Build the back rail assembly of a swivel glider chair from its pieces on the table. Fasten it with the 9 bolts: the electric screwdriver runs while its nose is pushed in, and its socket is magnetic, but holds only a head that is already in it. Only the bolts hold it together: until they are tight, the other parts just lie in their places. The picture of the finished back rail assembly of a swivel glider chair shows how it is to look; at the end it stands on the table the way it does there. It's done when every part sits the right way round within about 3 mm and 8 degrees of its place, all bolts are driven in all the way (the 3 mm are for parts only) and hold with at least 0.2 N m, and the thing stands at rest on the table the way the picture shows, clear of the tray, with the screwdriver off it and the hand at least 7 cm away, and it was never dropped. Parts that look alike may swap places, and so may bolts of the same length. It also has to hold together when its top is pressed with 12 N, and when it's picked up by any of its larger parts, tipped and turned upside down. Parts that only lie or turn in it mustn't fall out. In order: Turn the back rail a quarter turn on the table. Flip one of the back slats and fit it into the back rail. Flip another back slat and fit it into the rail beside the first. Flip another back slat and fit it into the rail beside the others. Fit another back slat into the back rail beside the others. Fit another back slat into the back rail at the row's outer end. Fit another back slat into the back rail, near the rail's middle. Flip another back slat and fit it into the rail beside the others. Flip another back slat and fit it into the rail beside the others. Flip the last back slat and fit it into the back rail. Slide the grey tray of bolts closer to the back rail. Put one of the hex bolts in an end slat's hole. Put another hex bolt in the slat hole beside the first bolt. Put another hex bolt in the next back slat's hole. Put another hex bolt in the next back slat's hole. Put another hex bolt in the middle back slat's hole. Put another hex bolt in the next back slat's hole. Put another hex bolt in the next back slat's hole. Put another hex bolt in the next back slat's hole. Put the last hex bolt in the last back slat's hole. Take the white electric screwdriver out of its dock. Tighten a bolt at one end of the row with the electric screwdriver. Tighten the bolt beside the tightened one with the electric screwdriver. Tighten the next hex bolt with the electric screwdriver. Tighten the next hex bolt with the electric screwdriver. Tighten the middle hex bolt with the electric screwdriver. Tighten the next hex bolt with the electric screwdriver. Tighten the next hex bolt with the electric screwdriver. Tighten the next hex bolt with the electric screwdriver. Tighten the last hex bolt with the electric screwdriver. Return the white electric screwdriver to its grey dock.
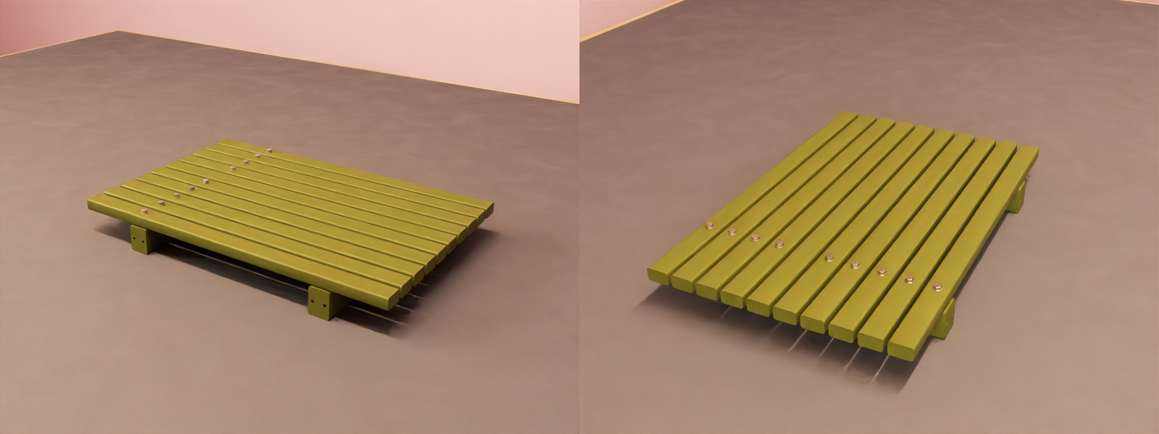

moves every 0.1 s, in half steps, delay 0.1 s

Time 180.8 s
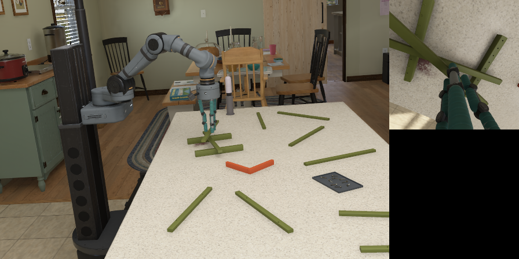C516 R509640731500600499599500486027e459548756

R529502481500454500500
R526508485500462500500
R519512488499472498500
R510514493499482498500
R505512496499492498500
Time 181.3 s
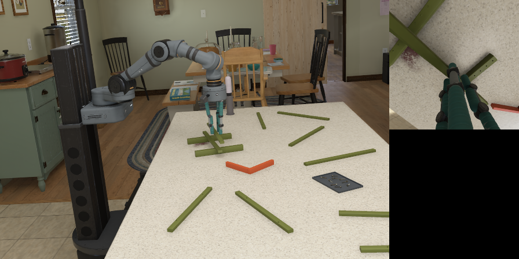C516 R515643728499600499598501518027e464555753

hold
R500502500500498500500
hold
hold
R500498500
hold
